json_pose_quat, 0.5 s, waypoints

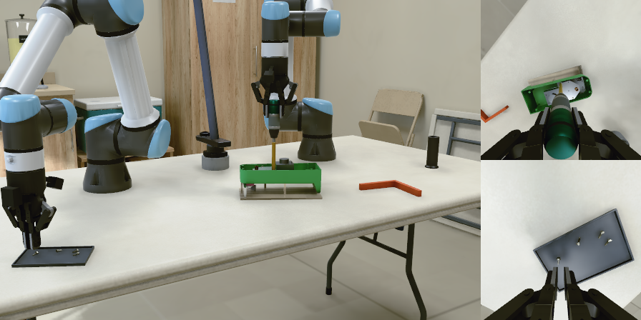R 541 -733 49, 0 0 -100, 82 58 0, 9. L 416 -29 259, 0 0 -100, -71 -71 0, 33. Camera 1699 -909 452, -84 50 -21, 51 86 0
{"right": {"position": [0.541, -0.733, 0.049], "rotation": [0.000, 0.460, 0.888, -0.001], "gripper": 0.009}, "left": {"position": [0.416, -0.029, 0.259], "rotation": [0.000, -0.924, 0.382, 0.003], "gripper": 0.033}}

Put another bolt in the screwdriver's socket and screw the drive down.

{"right": {"position": [0.539, -0.735, 0.049], "rotation": [0.000, 0.491, 0.871, -0.001], "gripper": 0.010}, "left": {"position": [0.416, -0.029, 0.252], "gripper": 0.023}}
